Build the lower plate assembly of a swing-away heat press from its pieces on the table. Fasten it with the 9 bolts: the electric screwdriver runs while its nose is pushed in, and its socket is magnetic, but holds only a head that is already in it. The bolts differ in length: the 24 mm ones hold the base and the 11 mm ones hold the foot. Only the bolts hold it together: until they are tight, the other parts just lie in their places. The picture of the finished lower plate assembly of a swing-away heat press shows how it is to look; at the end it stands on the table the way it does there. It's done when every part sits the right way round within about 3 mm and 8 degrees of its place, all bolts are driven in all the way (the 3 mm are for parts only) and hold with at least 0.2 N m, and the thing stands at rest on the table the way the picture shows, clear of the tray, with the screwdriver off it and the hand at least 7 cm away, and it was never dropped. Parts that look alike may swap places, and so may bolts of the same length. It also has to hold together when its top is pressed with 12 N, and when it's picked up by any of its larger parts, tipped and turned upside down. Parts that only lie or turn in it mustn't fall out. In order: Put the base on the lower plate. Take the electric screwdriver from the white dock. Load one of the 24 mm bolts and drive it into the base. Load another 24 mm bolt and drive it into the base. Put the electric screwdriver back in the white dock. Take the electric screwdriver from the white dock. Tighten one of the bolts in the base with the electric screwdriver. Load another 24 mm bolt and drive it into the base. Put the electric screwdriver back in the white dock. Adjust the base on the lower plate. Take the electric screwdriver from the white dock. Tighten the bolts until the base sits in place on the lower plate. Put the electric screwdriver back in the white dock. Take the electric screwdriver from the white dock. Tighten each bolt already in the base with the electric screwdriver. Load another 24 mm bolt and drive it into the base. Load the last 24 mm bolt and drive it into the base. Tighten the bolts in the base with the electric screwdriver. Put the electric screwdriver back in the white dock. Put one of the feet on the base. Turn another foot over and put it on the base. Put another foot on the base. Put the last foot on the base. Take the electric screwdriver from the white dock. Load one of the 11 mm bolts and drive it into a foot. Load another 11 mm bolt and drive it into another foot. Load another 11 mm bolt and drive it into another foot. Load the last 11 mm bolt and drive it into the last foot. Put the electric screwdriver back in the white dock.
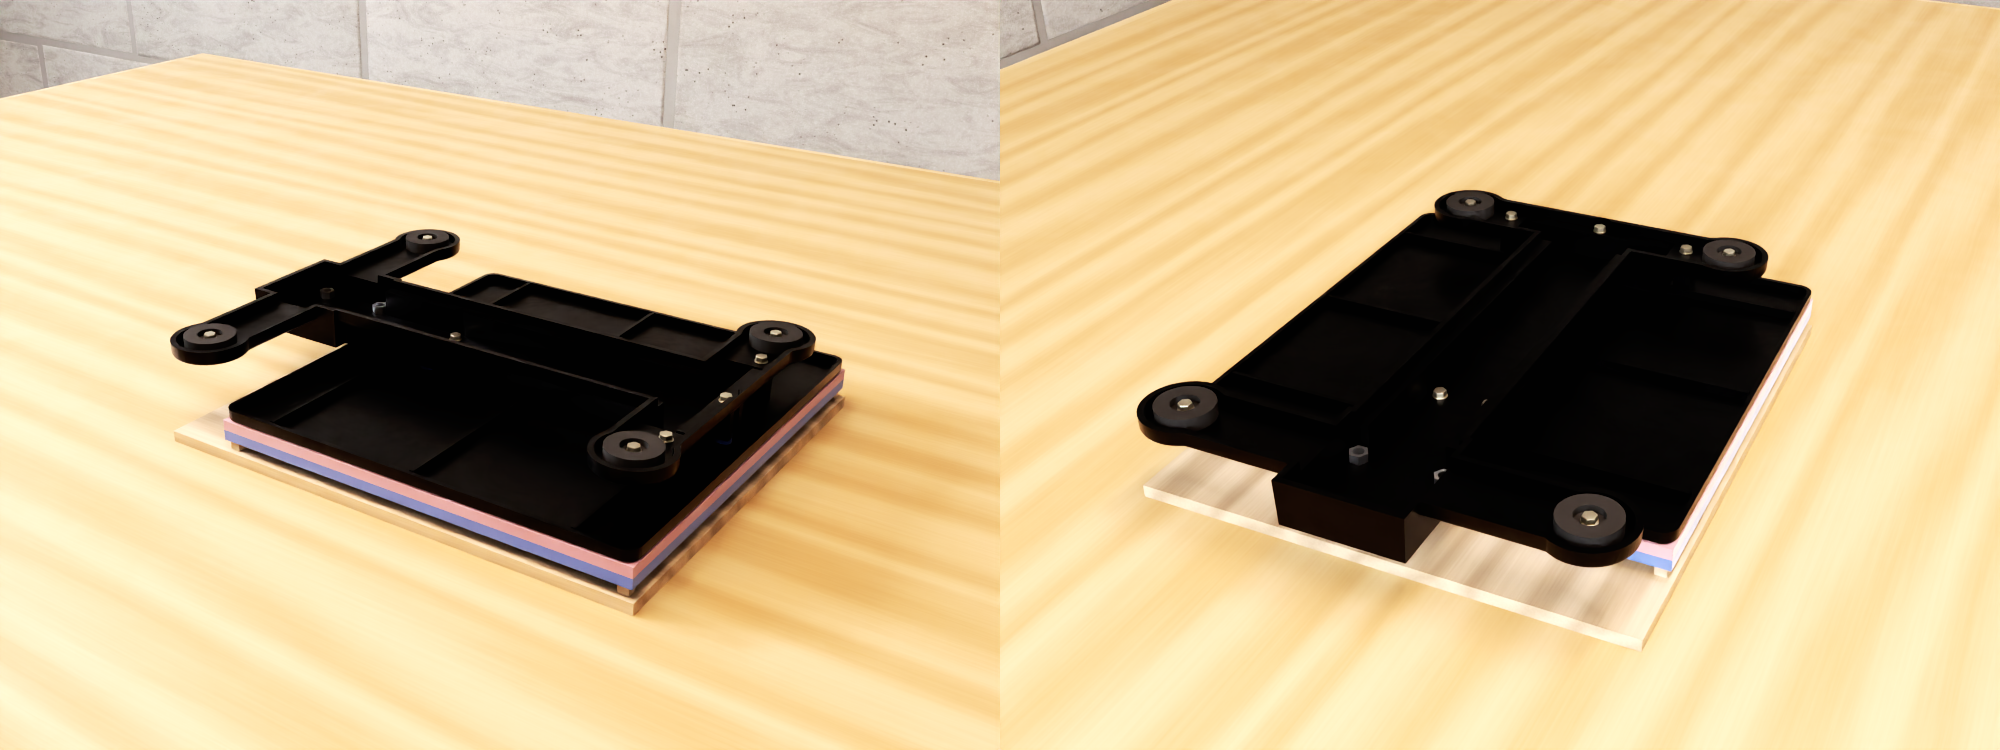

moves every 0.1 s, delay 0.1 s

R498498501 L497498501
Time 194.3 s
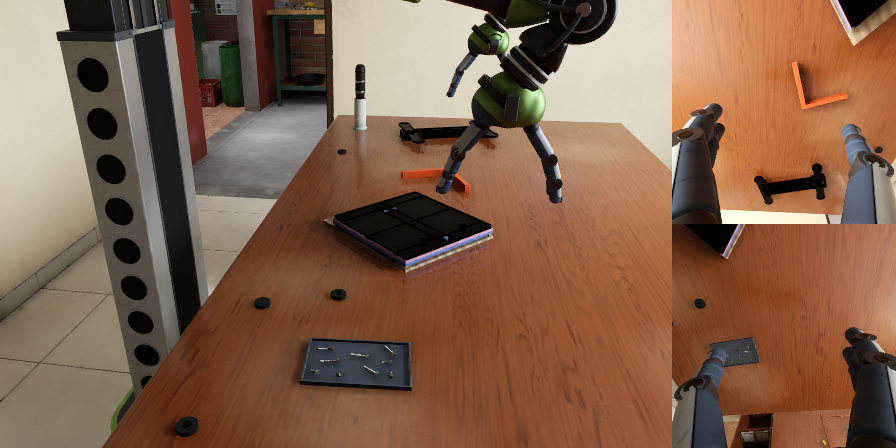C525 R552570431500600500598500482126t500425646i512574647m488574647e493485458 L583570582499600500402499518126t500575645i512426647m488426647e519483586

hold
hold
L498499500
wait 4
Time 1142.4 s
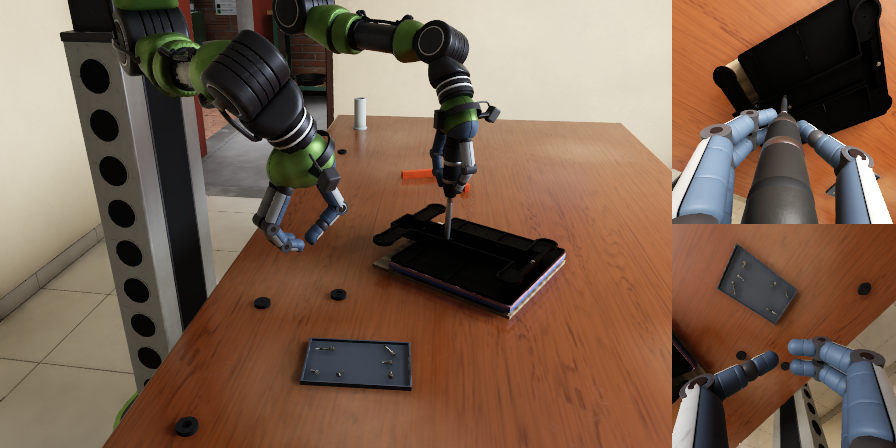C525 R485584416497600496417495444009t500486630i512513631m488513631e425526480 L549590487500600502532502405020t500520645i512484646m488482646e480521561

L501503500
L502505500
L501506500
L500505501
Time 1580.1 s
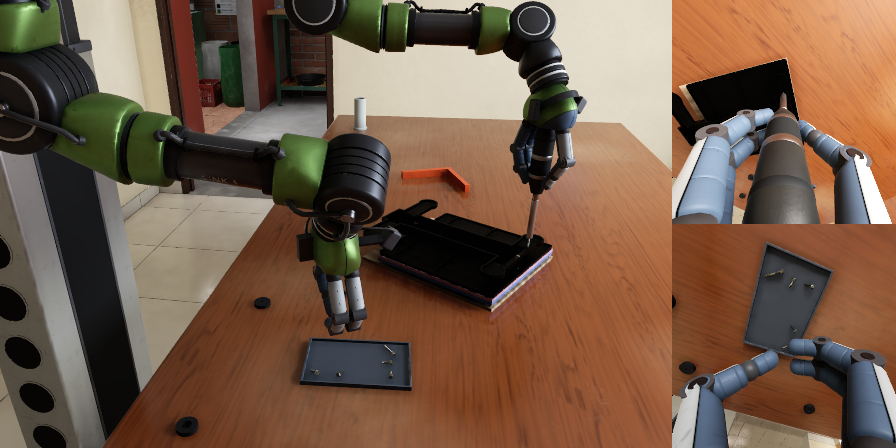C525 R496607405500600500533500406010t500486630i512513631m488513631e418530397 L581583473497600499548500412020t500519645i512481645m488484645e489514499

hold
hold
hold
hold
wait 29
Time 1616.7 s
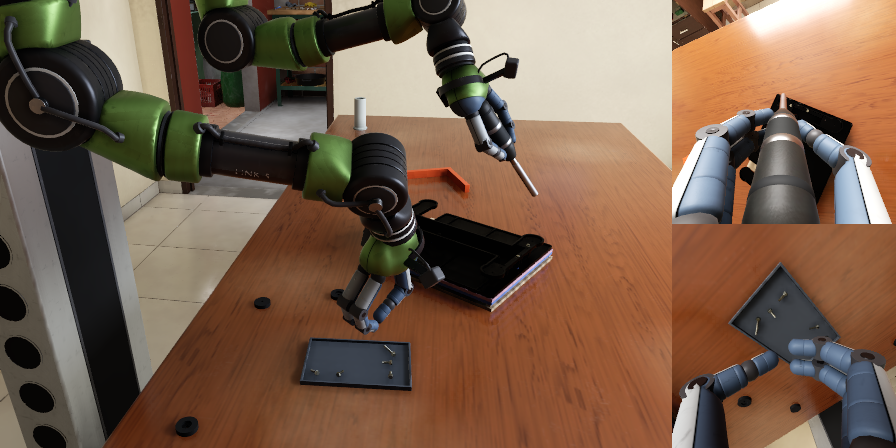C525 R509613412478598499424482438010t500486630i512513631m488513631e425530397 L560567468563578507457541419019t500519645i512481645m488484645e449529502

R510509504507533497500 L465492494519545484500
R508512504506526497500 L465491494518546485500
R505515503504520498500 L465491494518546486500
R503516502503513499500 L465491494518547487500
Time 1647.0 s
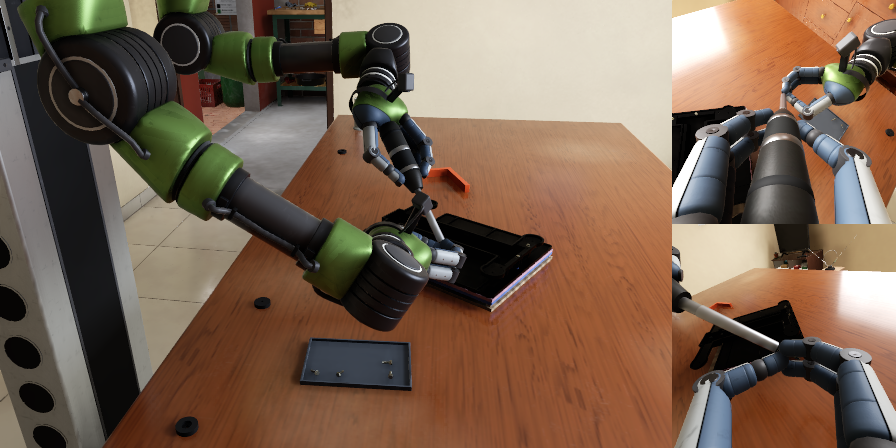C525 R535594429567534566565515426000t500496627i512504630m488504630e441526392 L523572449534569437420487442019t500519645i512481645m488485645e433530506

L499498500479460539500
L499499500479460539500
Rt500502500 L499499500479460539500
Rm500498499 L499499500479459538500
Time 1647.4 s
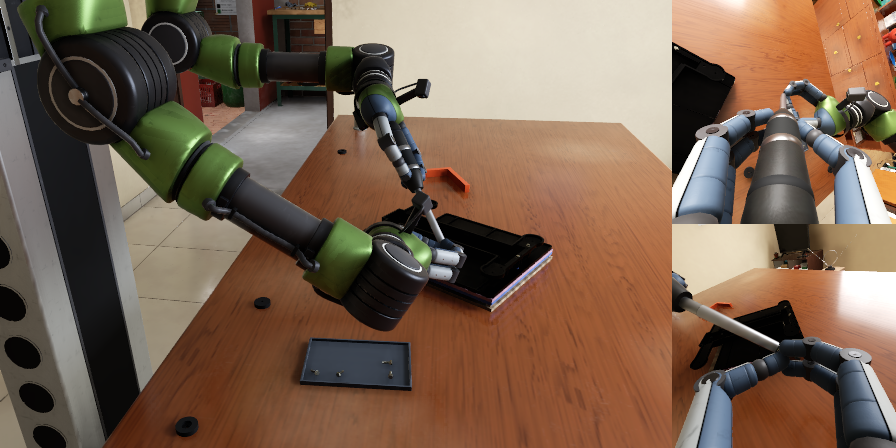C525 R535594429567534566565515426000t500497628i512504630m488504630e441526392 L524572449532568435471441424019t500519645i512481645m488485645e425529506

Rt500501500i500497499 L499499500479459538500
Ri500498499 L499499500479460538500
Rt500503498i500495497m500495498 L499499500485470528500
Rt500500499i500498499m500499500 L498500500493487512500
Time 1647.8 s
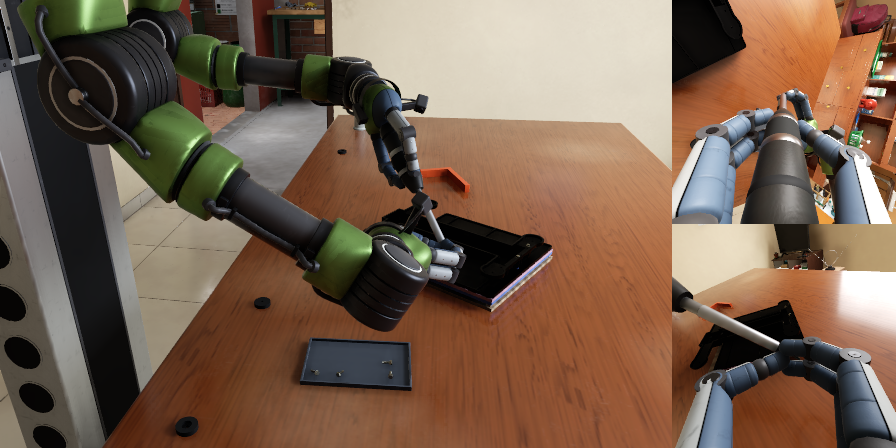C525 R535594429567534566565515426000t500497628i512504631m488504630e441526392 L524572449533567433530426440019t500519645i512481645m488485645e416528508

Rt500504498i500495497m500495498 L499500500500500499500
L499501499503506494500
L500500499503505495500
hold
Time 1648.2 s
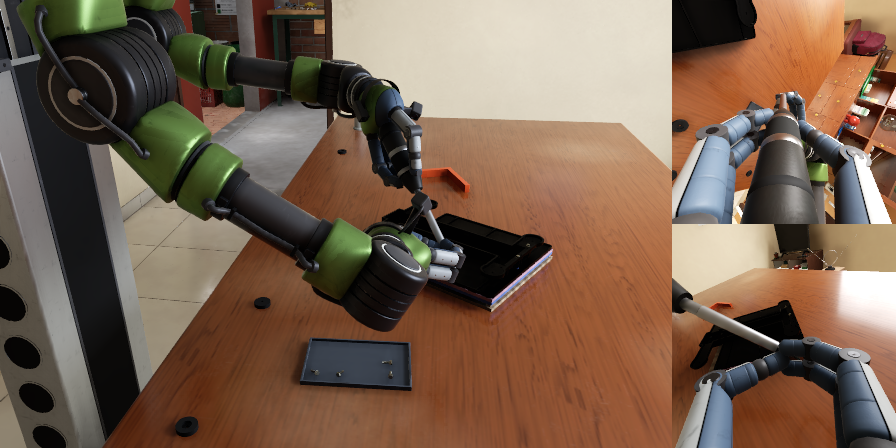C525 R535594429567534566565515426000t500497628i512504631m488503631e441526392 L524572449533566433536425444019t500519645i512481645m488485645e416528508

hold
L499500500501501499500
hold
Rm500495497 L499500500
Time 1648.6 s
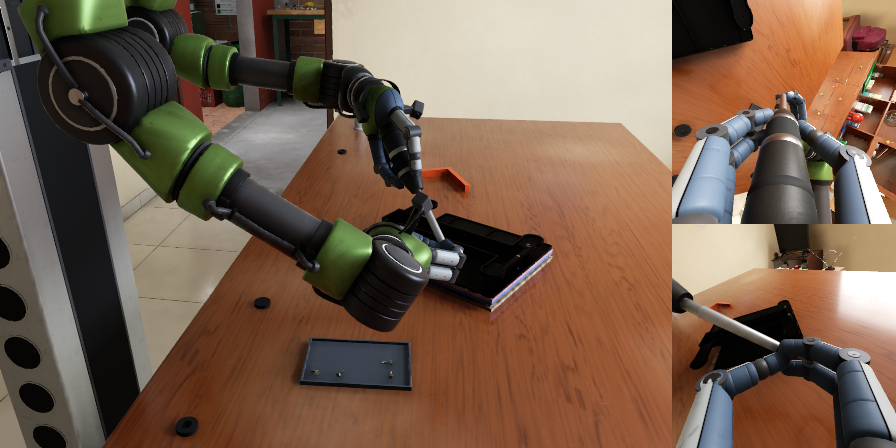C525 R535594429567534566565515426000t500497628i512504631m488503631e441526392 L524572449533567433532425442019t500519645i512481645m488485645e416528508

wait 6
Rt500502498m500496498
R499499500t500502499i500497498m500497499
Rt500501499
R500500499
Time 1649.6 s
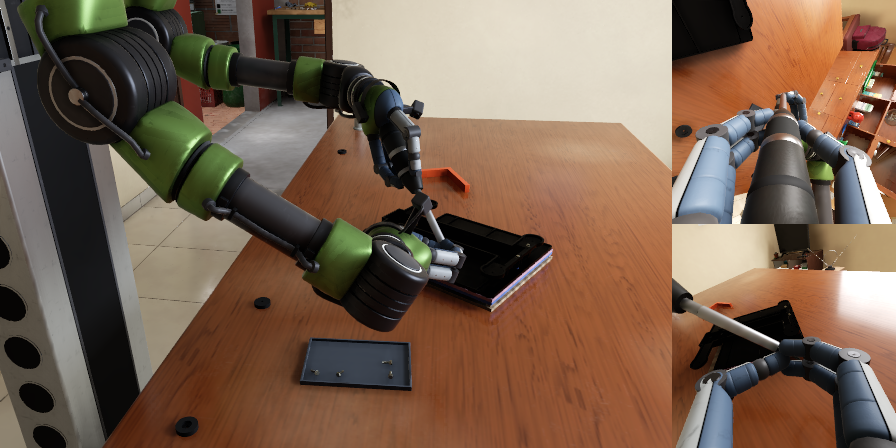C525 R535594429567534566565516426000t500497628i512504631m488503631e441526392 L524572449533567433532425441019t500519645i512481645m488485645e416528508

R500501498t500501500m500498499
R500501498i500498499
R500502498t500501500
R500503498t500498501i500500499m500501500
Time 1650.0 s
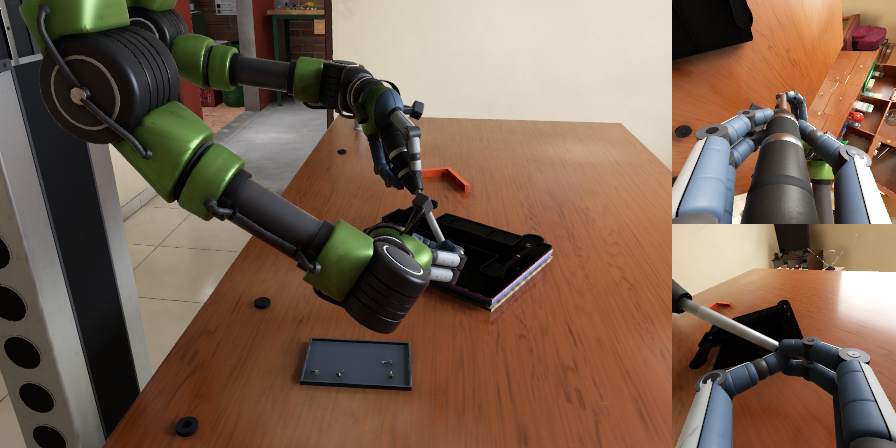C525 R535594429567534566565515426000t500496629i512504631m488503631e442526392 L524572449533567433532425441019t500519645i512481645m488484645e416528508

R501503497
R501503497m500500499
R501502497t500500499
R501502498t500501500
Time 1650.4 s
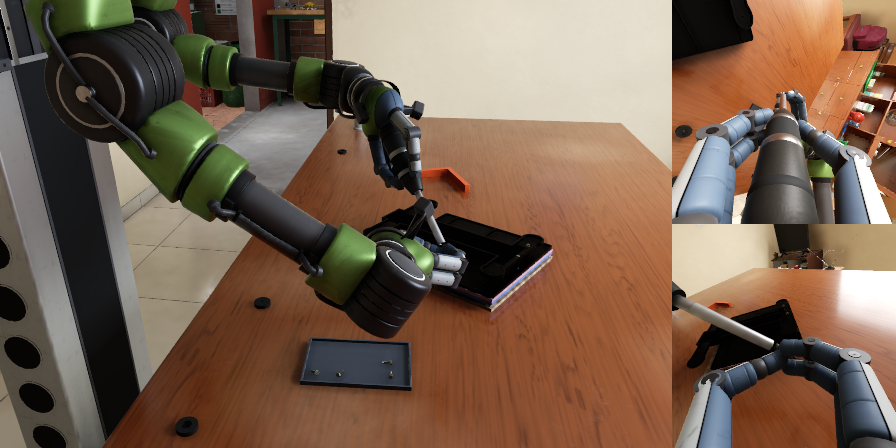C525 R536596428567534566565515426000t500495629i512504631m488504631e444525391 L524572449533567433532426441019t500519645i512481645m488484645e416528508

Rt500502499i500498499m500497499
hold
hold
hold
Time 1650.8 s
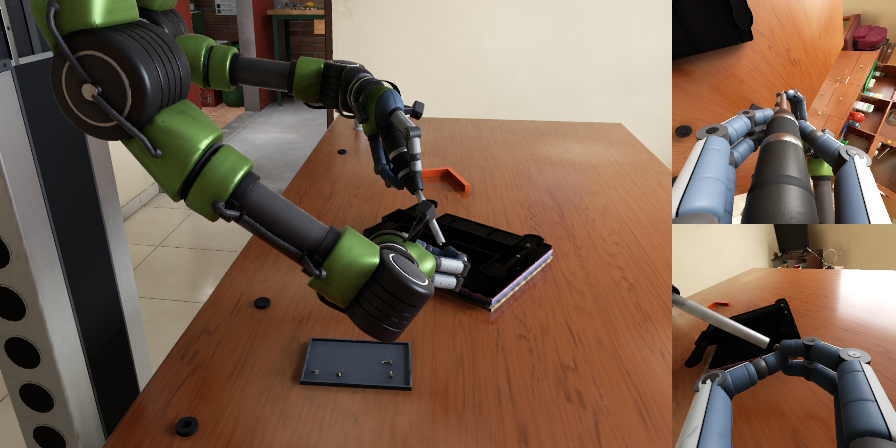C525 R536596427567534566565516426000t500496629i512504631m488503631e445525391 L524572449533567433532426441019t500519645i512481645m488484645e416528508

hold
hold
hold
hold
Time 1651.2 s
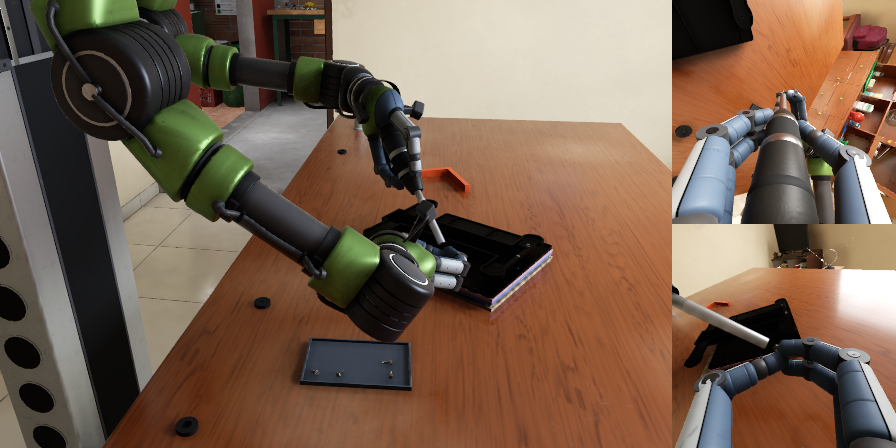C525 R536596427567534566565515426000t500496629i512503631m488503631e445525391 L524572449533567433532426441019t500519645i512481645m488484645e416528508

hold
hold
hold
hold
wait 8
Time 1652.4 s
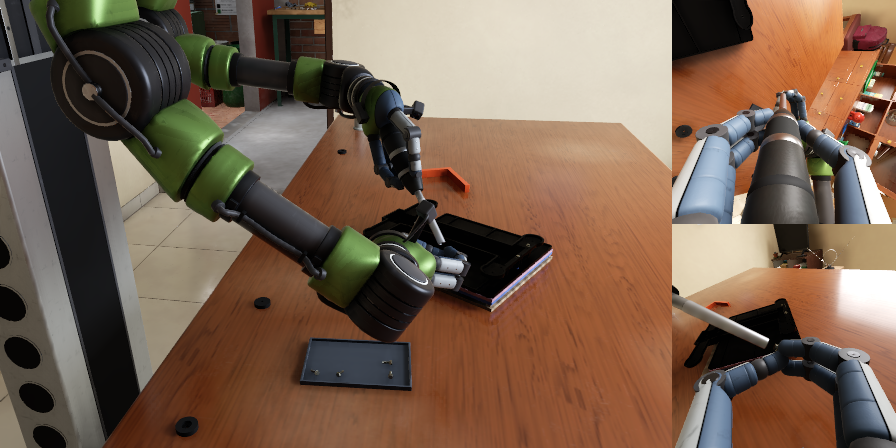C525 R536596427567534566565515426000t500496629i512503631m488503631e445525391 L524572449533567433532426441019t500519645i512481645m488484645e416528508

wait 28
Li500526488
hold
hold
hold
hold
hold
hold
hold
hold
hold
hold
hold
hold
hold
hold
hold
hold
Rt500503498i500497498m500496498
Rt500505497i500496498m500495497
Rt500503499i500497499m500496498
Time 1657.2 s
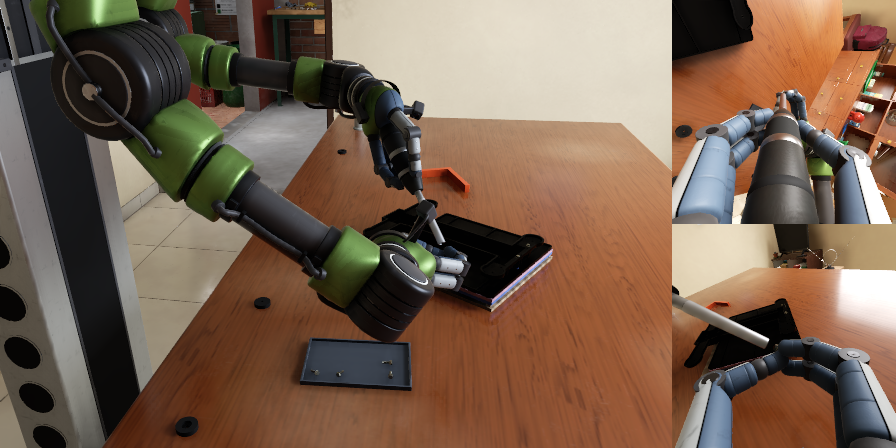C525 R536596427567534566565515426000t500496629i512503630m488503631e445525391 L524572449533567433532426441019t500519645i512481645m488484645e416528508

Rt500499501i500501500m500501500
hold
Rt500498501i500502500
Rt500504498i500496498m500495498
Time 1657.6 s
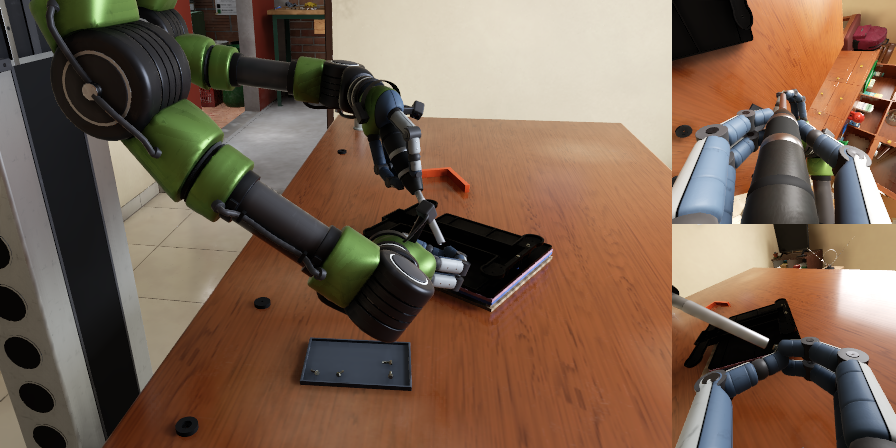C525 R536596427567534566565515426000t500496629i512503631m488504631e445525391 L524572449533567433532426441019t500519645i512481645m488484645e416528508

Rt500501499i500499499m500498498
Rt500505497i500496497m500495497
Rt500499501i500501500m500500499
Rt500499501
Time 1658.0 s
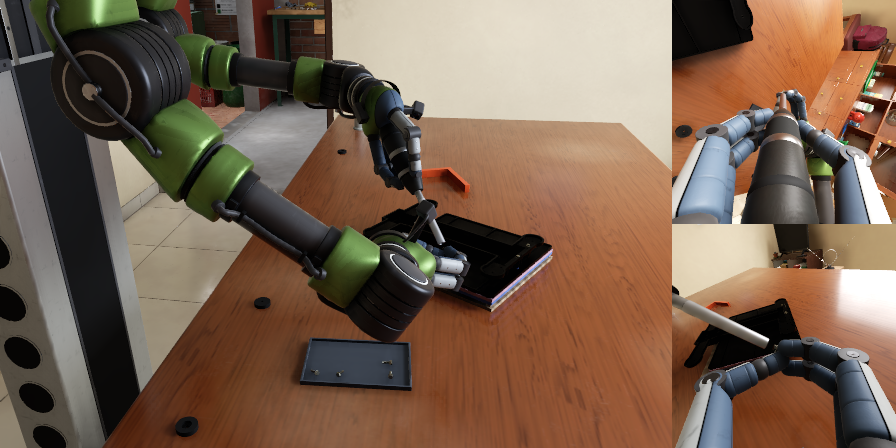C525 R536596427567534566565515426000t500497628i512503630m488503630e445525391 L524572449533567433532426441019t500519645i512481645m488484645e416528508

hold
Rt500503498i500497498m500496498
Rt500501499i500499499m500499499
Rt500504498i500496498m500495498 L499498501503505495500
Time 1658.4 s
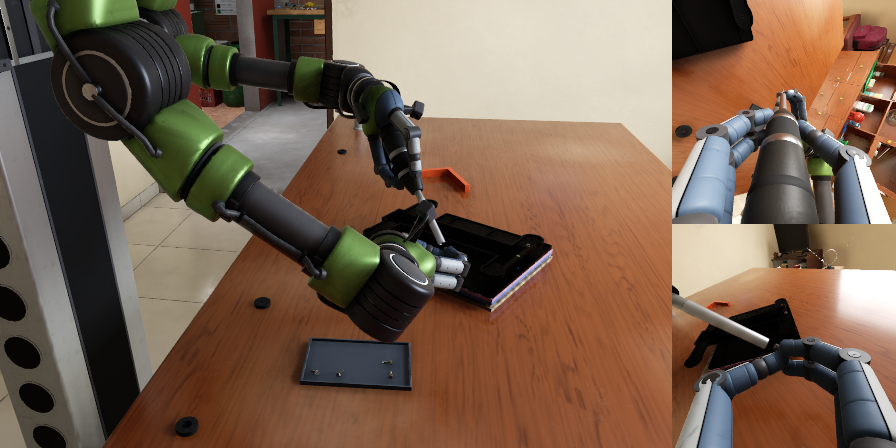C525 R536596427567534566565515426000t500497628i512503631m488504631e445525391 L524572449533567433532426441019t500519645i512481645m488484645e416528508

Rt500500501i500500499m500499500 L498498501507512489500
R498498501 L498498501512522479500
Rt500499501 L498498501516531470500
R498498502t500502498i500496498m500496498 L498498502519537464500
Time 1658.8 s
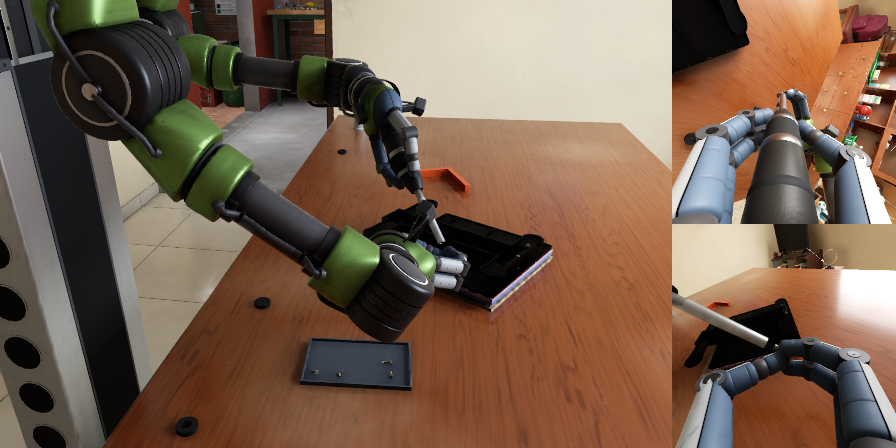C525 R536596428567534566565515426000t500496629i512504631m488504631e445525391 L523572449533568434513428432019t500519645i512481645m488484645e420529507

R498498502 L498498503521540462500
R498498502 L498498503522541461500
R498498502t500499501i500501500m500500499 L498498503522542460500
R498498502i500501500 L498498502522542460500
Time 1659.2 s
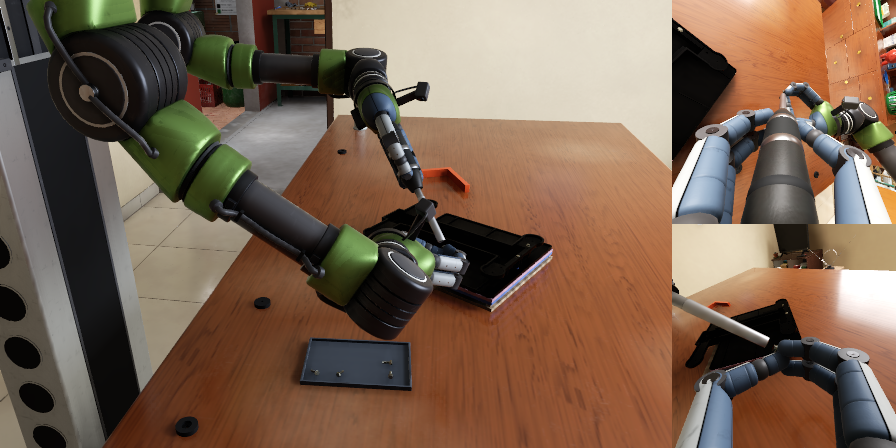C525 R536596428567534566565515426000t500496628i512503630m488503631e444526391 L523572449534568436457450425019t500519645i512481645m488484645e428530506

R498498502 L498498502522542460500
Rt500503498i500497498m500496498 L498498502522542460500
R498497501t500501500i500499499m500499499 L498497502522542461500
R498497501t500504498i500496498m500495498 L498497502523542461500
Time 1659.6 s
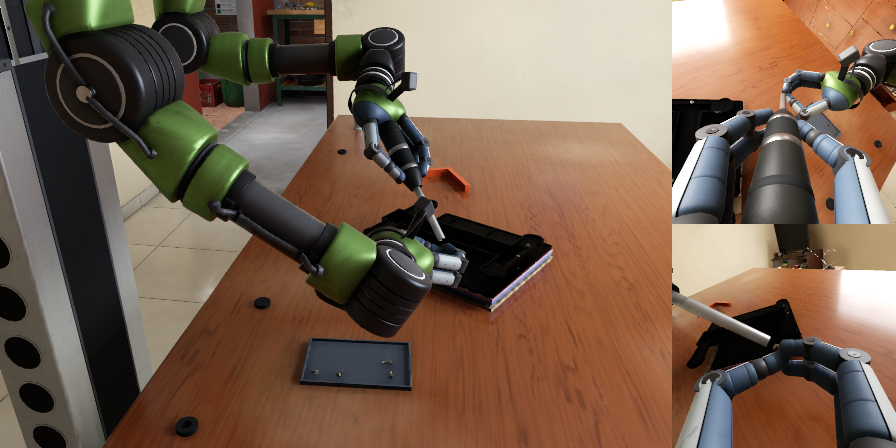C525 R536595429567534566565516426000t500496628i512503631m488503631e443526392 L523572450535569436415495448019t500519645i512481645m488484645e433530506

R498497502t500502499m500496499 L498497502523541461500
R498497502 L499497502522541460500
Rt500498501i500501500m500501500 L499497502522541460500
R498498501 L498497502522542460500
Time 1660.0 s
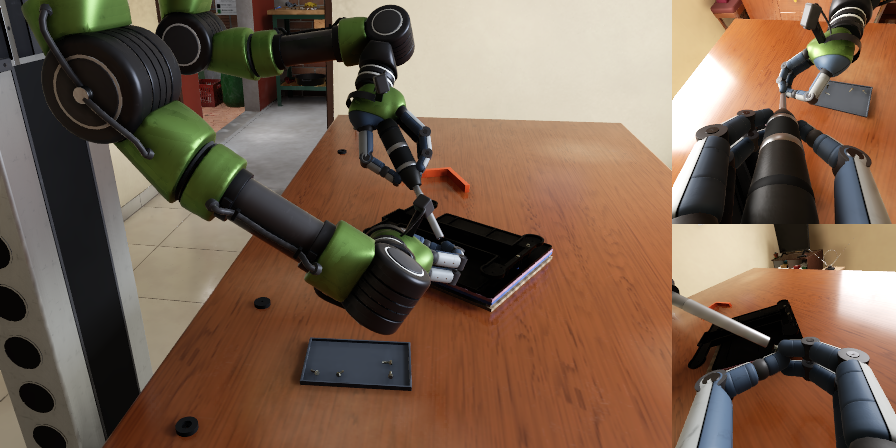C525 R535595429567534566565515426000t500497628i512503631m488503631e442526392 L523571451537568437409542492019t500519645i512481645m488485645e434530506

R498498501 L498496502523542460500
R498498501t500501500i500499499m500499499 L498496502523542460500
R498498501t500502499 L499496502522540461500
R498498501i500498499 L498497502517530471500
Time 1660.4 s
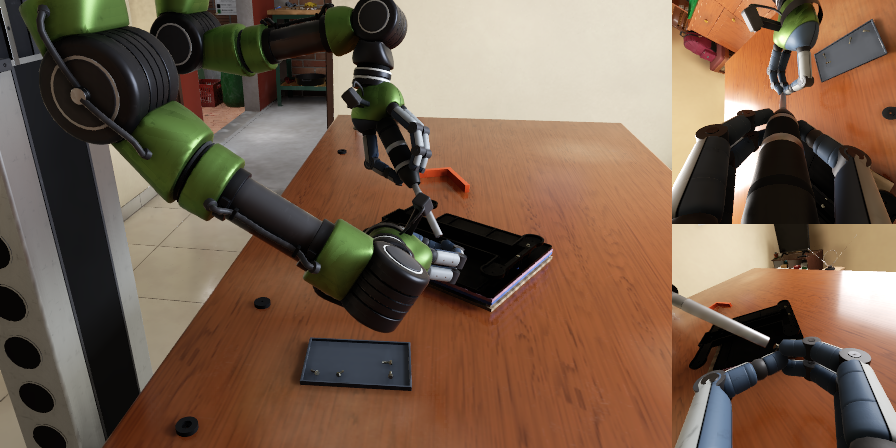C525 R535594429567534566565515426000t500496629i512504631m488504631e441526392 L523571451538568437442571541019t500519645i512481645m488485645e430530507

Rt500504498i500495498m500495498
Rt500503499i500496498
Rm500496498 L499499500501503497500
Rt500498501i500501500m500501500
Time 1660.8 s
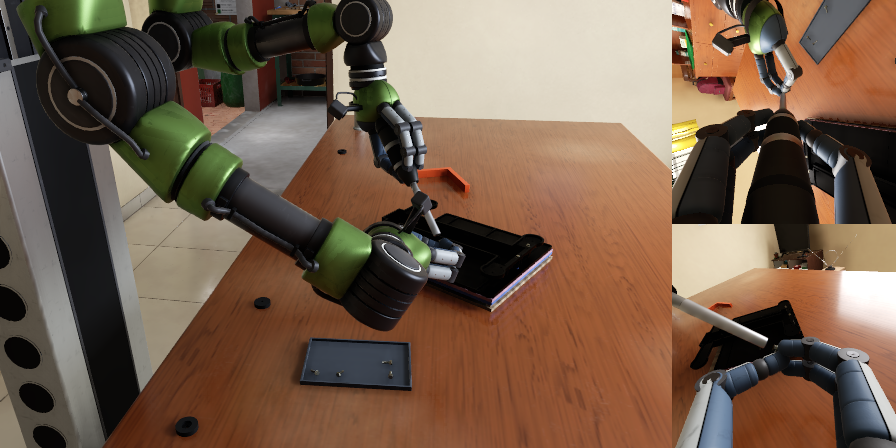C525 R535594429567534566565515426000t500497629i512503631m488503631e441526392 L523570452538568437467574559019t500519645i512481645m488485645e428530509

hold
hold
Rt500501500m500499499
Ri500499499
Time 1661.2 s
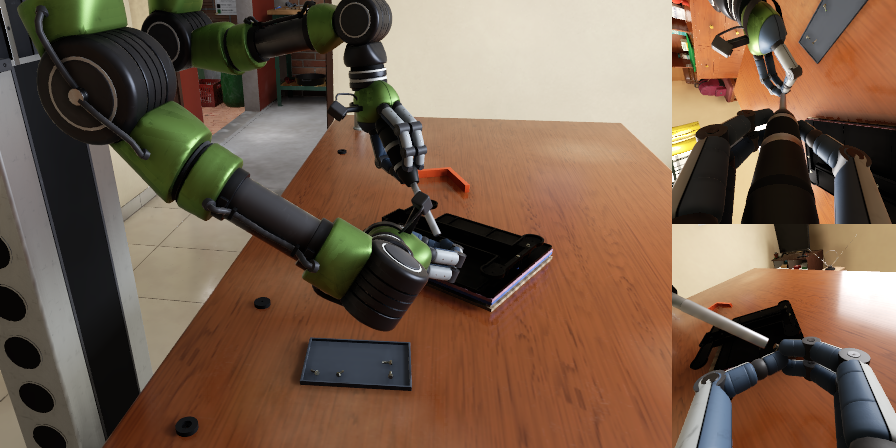C525 R535594429567534566565515426000t500495629i512504631m488504631e441526392 L523570452538567436468574559019t500519645i512481645m488485645e428530509

Rt500501499
hold
Rt500504498i500496498m500495498
Rt500503498
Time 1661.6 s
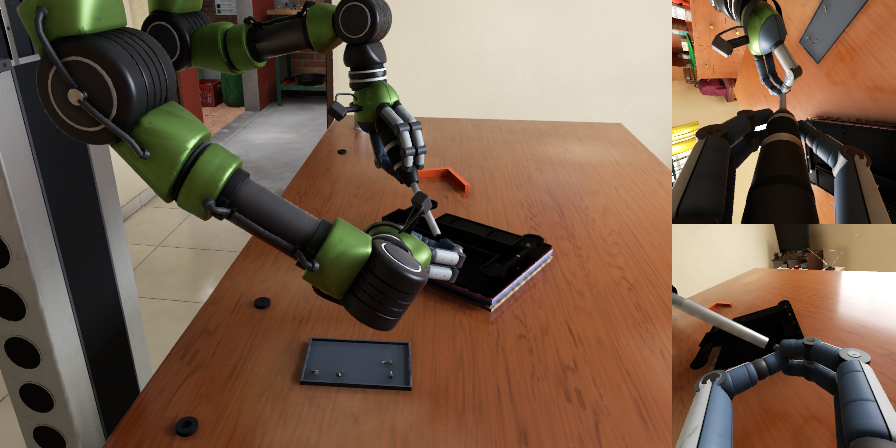C525 R535594429567534566565515426000t500496628i512504631m488504631e441526392 L523570452538567436468574559019t500519645i512481645m488485645e428530509

Rt500503499m500496498
Rt500498501i500501500m500501500
hold
Rt500499501
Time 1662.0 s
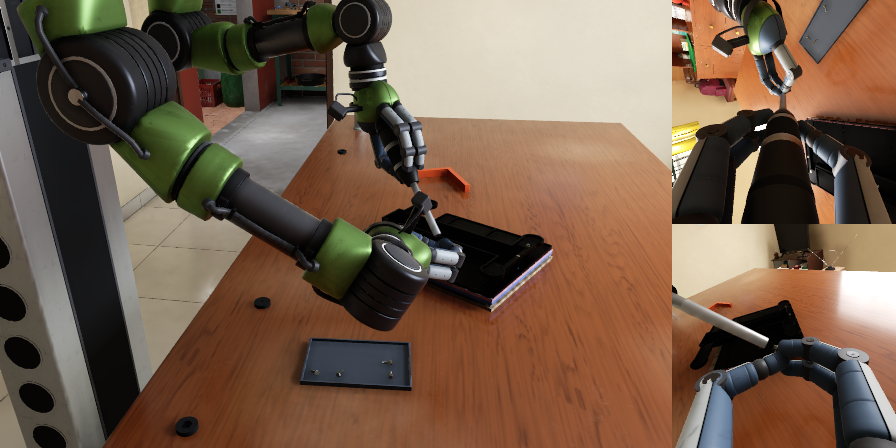C525 R535594429567534566565515426000t500496629i512503631m488504631e441526392 L523570452538567436468574559019t500519645i512481645m488485645e428530509

Rt500501500i500499499m500499499
hold
hold
Rt500504498i500496498m500495498
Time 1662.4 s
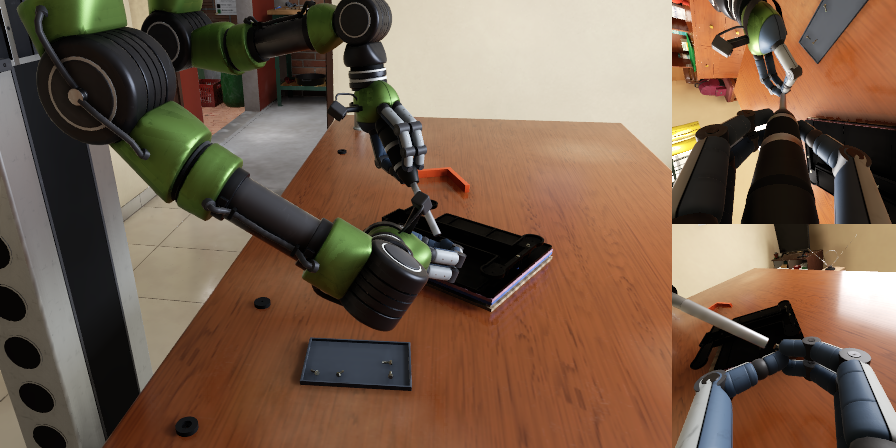C525 R535594429567534566565515426000t500496629i512504631m488504631e441526392 L523570452538567436468574559019t500519645i512481645m488485645e428530509

Rt500503498
hold
Rt500498501i500501500m500501500
hold
